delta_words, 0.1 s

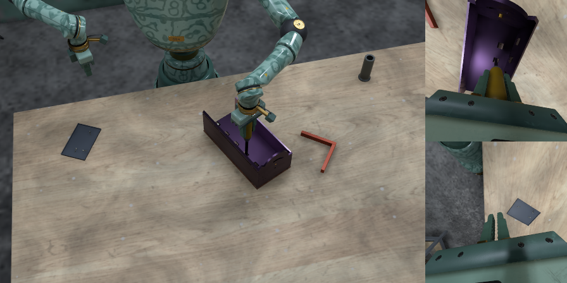R -488 1409 1332, 1 100 0, 45 -1 -89, 7. L 72 1457 1090, 0 100 -1, -77 0 -64, 30. Base. Camera 1621, -2 81 58, 100 3 0

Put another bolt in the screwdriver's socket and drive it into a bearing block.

R left 1 down 9 near 11 ccw 3 open 1 L up 7 away 1 tipaway 0 close 30 B500500500
